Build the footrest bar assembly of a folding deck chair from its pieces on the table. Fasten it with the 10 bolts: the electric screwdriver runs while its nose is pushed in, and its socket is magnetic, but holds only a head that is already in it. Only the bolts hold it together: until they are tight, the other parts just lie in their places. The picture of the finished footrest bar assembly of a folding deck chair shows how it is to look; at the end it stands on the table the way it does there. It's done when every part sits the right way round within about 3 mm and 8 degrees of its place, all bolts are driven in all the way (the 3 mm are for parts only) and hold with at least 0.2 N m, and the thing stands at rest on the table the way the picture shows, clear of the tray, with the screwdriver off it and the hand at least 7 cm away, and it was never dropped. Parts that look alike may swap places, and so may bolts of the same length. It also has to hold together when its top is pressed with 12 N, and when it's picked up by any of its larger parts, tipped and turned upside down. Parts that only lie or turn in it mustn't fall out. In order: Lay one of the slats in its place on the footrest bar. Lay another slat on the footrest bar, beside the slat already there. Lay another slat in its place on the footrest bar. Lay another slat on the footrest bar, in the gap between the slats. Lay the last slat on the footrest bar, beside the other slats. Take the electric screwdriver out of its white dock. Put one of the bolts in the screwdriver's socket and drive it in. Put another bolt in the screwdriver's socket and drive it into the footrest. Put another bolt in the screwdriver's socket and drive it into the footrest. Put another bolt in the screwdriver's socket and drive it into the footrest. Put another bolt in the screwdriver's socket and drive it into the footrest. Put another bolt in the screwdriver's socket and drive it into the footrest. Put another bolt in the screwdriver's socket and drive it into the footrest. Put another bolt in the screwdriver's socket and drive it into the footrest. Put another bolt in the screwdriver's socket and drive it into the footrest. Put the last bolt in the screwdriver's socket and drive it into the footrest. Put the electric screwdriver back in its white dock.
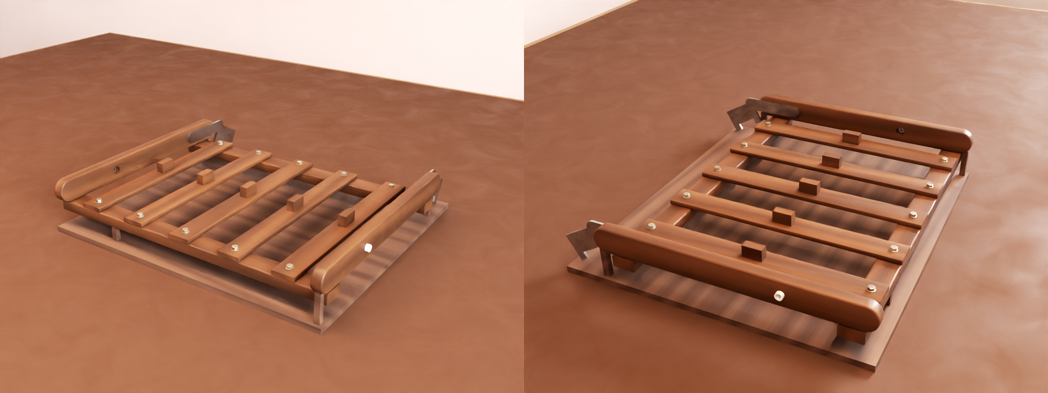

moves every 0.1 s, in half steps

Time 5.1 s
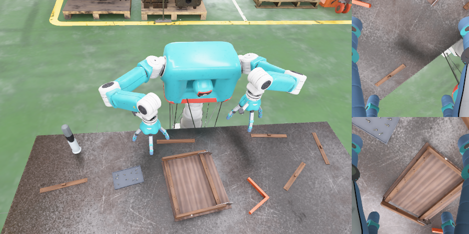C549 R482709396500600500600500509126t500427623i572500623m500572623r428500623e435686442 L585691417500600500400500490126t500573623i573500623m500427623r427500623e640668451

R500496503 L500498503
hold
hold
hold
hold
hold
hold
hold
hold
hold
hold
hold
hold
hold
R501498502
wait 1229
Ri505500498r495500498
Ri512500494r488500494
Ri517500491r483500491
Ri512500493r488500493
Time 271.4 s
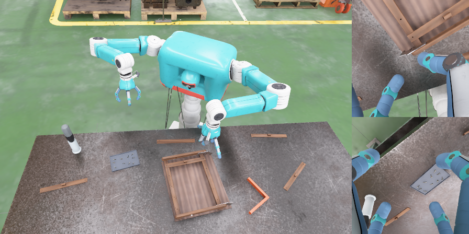C549 R450719464500598482527483405082t500448624i544500623m500543623r455500623e403682527 L550722404501600497410499457028t500521623i596500608m500479623r405500610e619668429

R581554470486472505500t500509500i488500500m500488500r512500500 L581446511503482500500
R577556470486474505500t500509500i488500500m500488500r512500500 L576456510503484500500
R573560471487476506500t500510500i488500500m500488500r513500500e528530446 L565468506503486500500
R573564471487476506500t500512500i487500500m500487500r513500500 L547480504501488502500e538492522
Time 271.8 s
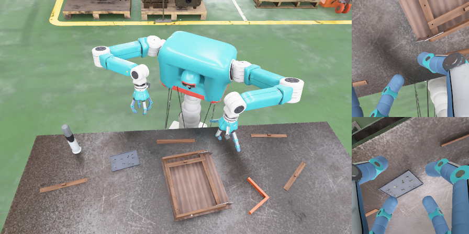C549 R467732457501596473546476414057t500459624i531500623m500530623r469500624e409689515 L566713406500600499416499446028t500521623i596500608m500479623r405500610e633666435

R574566473489476505500t500513500i494500500m500494500r508500500 L532488504501492502500
R570564475487476506500t500513500i494500500m500494500r506500500 L518490505
R564566477489476508500t500509499i498500499m500498499r503500499
R563566475489478508500t500504498i490500497m500491497r509500497
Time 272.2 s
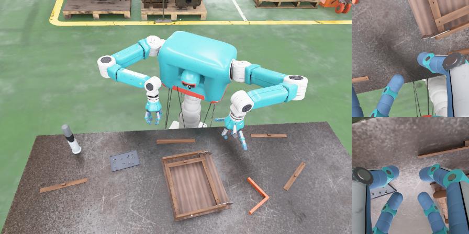C549 R482748451501594465562472427034t500474624i523500623m500522623r478500624e418698504 L571712406499600499418499443028t500521623i596500608m500479623r405500610e637664438

R564570477490480507500t500508496i484500494m500485494r515500494
R560566478490482507500t500511495i479500491m500480491r520500491
R548558478492484506500t500510496
R532546483494488502500t500506498i492500496m500492496r508500496
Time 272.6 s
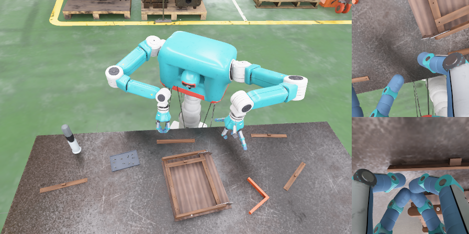C549 R495763446502591459573471438009t500485619i506500617m500507617r493500617e428708496 L571712406499600499418499443028t500521623i596500608m500479623r405500610e636664438

R517534486496494501500t500495505i514500506m500513506r486500506
R509520489
R505508494t500494504
hold
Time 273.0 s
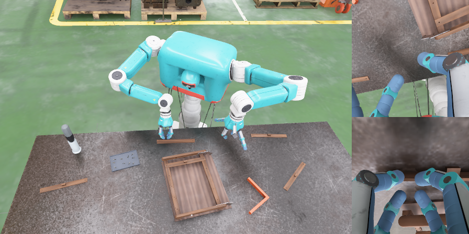C549 R498769443503591458575470440024t500480623i518500622m500518623r482500622e431711495 L571712406499600499418499443028t500521623i596500608m500479623r405500610e636664438

R500496500
hold
hold
R501496502
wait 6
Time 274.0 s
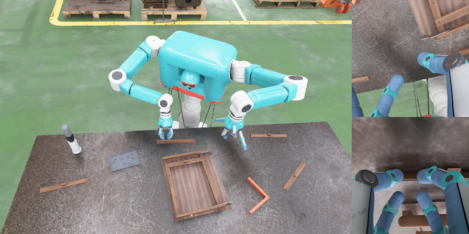C549 R498769443503591458575470440027t500480623i520500623m500520623r480500623e431711495 L571712406499600499418499443028t500521623i596500608m500479623r405500610e636664438

hold
hold
hold
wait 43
R502500499
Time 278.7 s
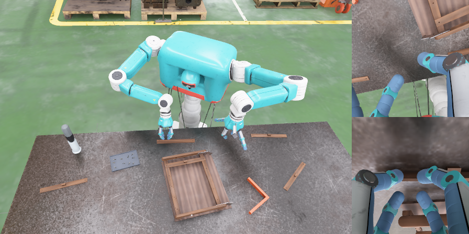C549 R498769443503591458574470440027t500480623i520500623m500520623r480500623e431711495 L571712406499600499418499443028t500521623i596500608m500479623r405500610e636664438

R501504494
R503508490498500501500
R503512490
R503512493
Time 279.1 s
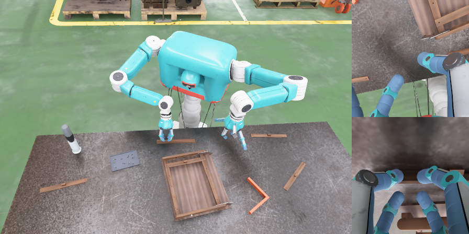C549 R498771441502590457575470441027t500480623i520500623m500520623r480500623e432713494 L571712406499600499418499443028t500521623i596500608m500479623r405500610e636664438

R502510496
R500506497
hold
R500498500
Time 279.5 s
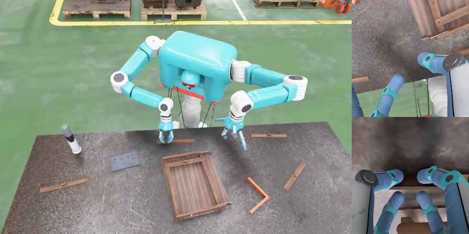C549 R498773440502590457575470441027t500480623i520500623m500520623r480500623e433714494 L571712406499600499418499443028t500521623i596500608m500479623r405500610e636664438

Rt500506500i495500500m500495500r505500500
hold
R501496502t500506500i495500500m500494500
Rt500506500i495500500m500494500r505500500
